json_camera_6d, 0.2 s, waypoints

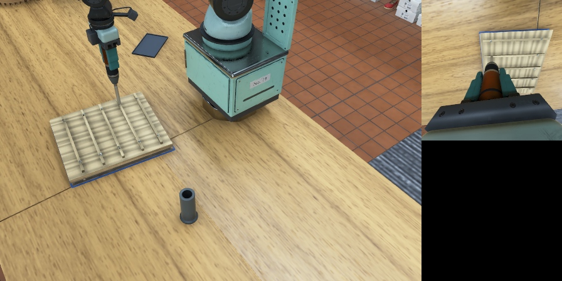R -298 -235 1197, 0 70 72, 58 59 -57, 35. Camera 912, -1 -69 -73
{"arm": {"position": [-0.298, -0.235, 1.197], "rotation": [0.818, -0.414, 0.399, 0.575, 0.587, -0.570], "gripper": 0.035}}

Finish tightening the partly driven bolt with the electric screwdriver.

{"arm": {"position": [-0.289, -0.238, 1.171], "rotation": [0.818, -0.413, 0.400, 0.575, 0.588, -0.569], "gripper": 0.000}}
